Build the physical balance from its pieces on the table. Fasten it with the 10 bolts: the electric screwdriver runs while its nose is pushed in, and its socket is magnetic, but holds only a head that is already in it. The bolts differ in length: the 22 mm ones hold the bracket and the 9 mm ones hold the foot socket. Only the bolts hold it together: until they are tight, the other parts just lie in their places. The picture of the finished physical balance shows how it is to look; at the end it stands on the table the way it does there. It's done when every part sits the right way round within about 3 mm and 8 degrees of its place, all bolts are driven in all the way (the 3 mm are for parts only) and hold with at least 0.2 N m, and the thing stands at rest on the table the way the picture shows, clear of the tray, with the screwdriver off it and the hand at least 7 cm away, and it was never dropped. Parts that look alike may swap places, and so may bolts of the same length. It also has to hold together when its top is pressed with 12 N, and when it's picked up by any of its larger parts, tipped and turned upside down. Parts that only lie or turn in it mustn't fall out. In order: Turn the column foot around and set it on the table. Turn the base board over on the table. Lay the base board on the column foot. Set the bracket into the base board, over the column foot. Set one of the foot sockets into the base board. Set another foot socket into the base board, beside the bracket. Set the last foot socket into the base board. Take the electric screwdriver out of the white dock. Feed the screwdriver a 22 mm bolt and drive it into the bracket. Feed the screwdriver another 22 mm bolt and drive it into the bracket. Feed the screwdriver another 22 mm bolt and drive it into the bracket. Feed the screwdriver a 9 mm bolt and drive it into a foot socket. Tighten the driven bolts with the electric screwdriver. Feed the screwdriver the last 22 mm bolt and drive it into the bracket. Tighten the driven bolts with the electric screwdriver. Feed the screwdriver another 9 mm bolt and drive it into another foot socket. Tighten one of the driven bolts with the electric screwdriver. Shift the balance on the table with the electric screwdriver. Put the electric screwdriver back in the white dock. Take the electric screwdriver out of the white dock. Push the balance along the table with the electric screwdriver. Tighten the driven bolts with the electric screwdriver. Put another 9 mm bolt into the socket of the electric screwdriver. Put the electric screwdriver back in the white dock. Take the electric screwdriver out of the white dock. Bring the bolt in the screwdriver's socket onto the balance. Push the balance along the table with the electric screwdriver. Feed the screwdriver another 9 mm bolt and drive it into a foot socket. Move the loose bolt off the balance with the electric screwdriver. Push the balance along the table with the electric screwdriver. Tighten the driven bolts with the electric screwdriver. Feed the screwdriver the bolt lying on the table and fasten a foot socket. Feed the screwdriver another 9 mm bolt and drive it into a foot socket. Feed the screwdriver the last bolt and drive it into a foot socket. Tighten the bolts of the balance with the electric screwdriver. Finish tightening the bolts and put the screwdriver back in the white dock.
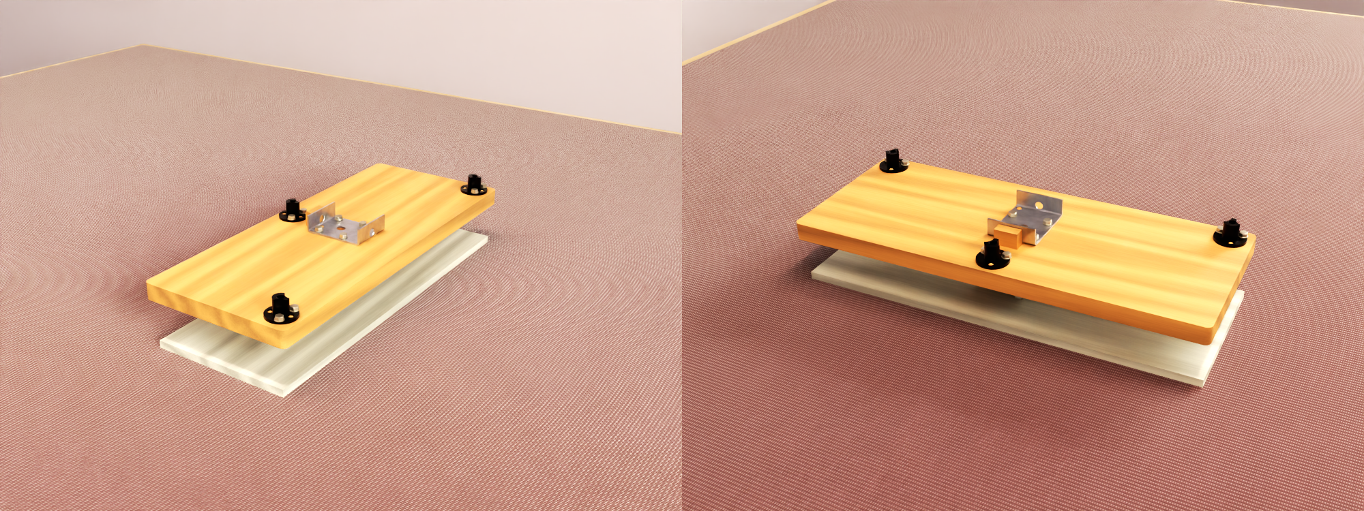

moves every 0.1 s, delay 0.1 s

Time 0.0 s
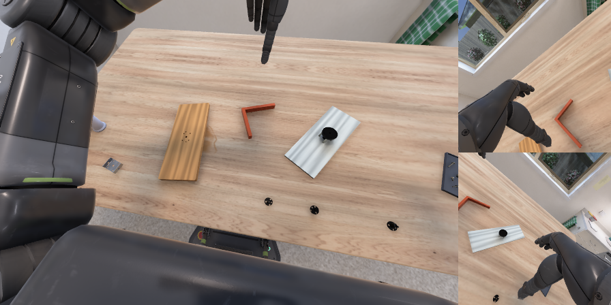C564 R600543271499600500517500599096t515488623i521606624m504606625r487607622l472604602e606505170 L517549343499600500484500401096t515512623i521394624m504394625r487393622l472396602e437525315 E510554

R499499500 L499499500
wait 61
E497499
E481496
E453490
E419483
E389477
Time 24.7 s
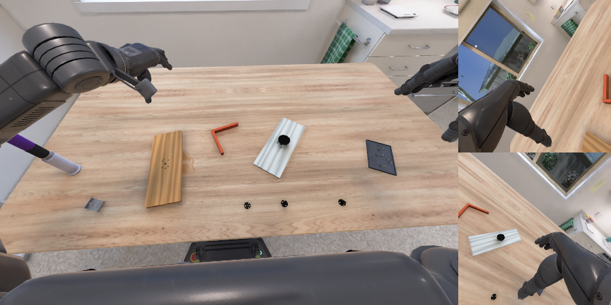C559 R592550300499600500495500600096t515488623i521606624m504606625r487607622l472604602e631525211 L451570348490592538464532413096t515512623i521394624m504394625r487393622l472396602e379559275 E497553

L482516469481481490500
L484513471484482493500
L486510475487485495500e495494493
L489507480489488496500
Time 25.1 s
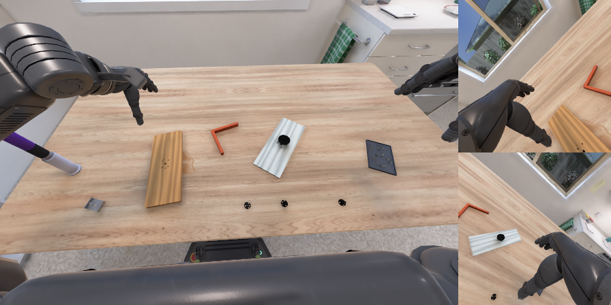C559 R592550300499600500495500600096t515488623i521606624m504606625r487607622l472604602e631525211 L444577334496599512492512401096t515512623i521394624m504394625r487393622l472396602e376558271 E497553

L491505484491490497500
L493503489494493498500
L496502493496496500500
L498500497498498500500
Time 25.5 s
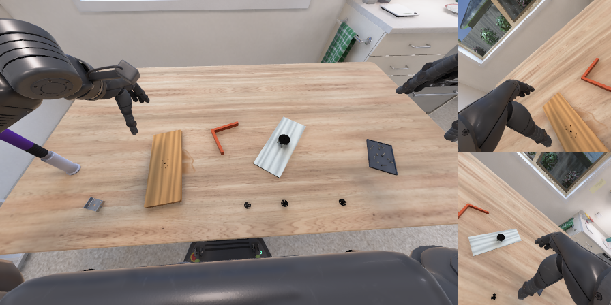C558 R591546303499600500495500600096t515488623i521606624m504606625r487607622l472604602e631521214 L439575330499600501505501400096t515512623i521394624m504394625r487393622l472396602e374553270 E497553

hold
hold
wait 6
R500501502
R501504505e504505508
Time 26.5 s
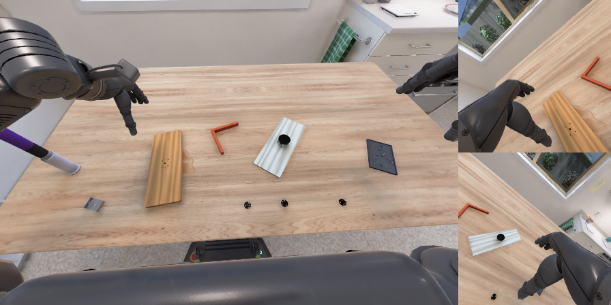C558 R591546304499600500495500600096t515488623i521606624m504606625r487607622l472604602e631521214 L439575329499600500506500400096t515512623i521394624m504394625r487393622l472396602e374552270 E497553

R501508509499500500500e508511515
R501512513499499500500e510516521
R501516517e510521525
R500518520499499500500e510526530
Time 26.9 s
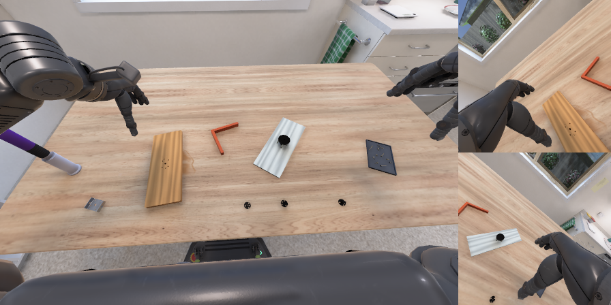C559 R593554304499600499495501600096t515488623i521606624m504606625r487607622l472604602e634529216 L440579327499600500506500400096t515512623i521394624m504394625r487393622l472396602e375556269 E497553

R498521523e510530536
R494523526499500500500e508533541
R490525528
R486528529499500499500
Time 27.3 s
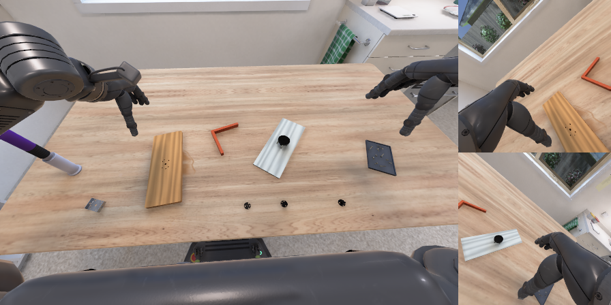C559 R591564314498600498494502600096t515488623i521606624m504606625r487607622l472604602e638541230 L440579327499600500506500400096t515512623i521394624m504394625r487393622l472396602e375556268 E497553

R482526530 L499500500
R477526530
R474525529
R470523527
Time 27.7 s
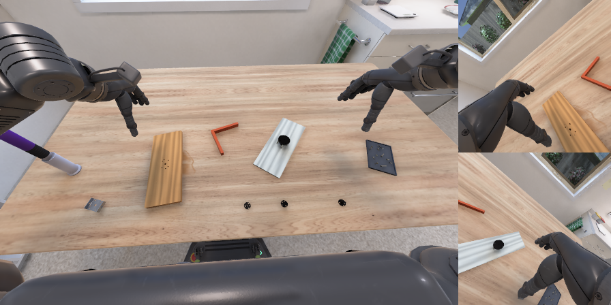C559 R584575326499600497494503600096t515488623i521606624m504606625r487607622l472604602e637557249 L440579327499600500506500400096t515512623i521394624m504394625r487393622l472396602e374556268 E497553

R468520524
R467517520501500499500e477527538
R468514518502501500500
R470511514502501500500e477523529
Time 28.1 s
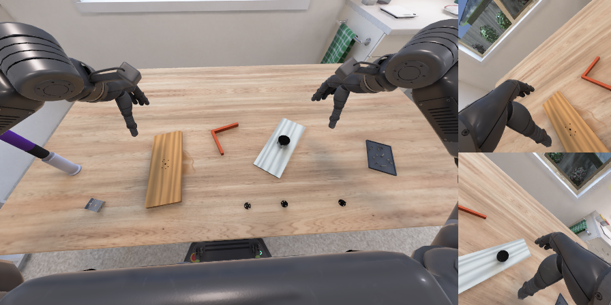C558 R570579339499600497493503600096t515488623i521606624m504606625r487607622l472604602e628566270 L439576330499600500506500400096t515512623i521394624m504394625r487393622l472396602e374553270 E497553

R474508511
R477506508502500500500e481516520
R483503505
R489502502
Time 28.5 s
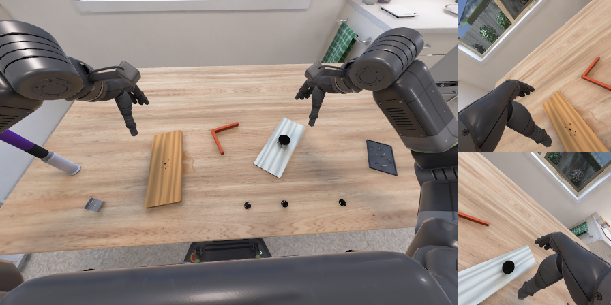C558 R560583344499600499494501600096t515488623i521606624m504606625r487607622l472604602e619573281 L439576329499600500506500400096t515512623i521394624m504394625r487393622l472396602e374553270 E497553

R495500501
hold
hold
hold
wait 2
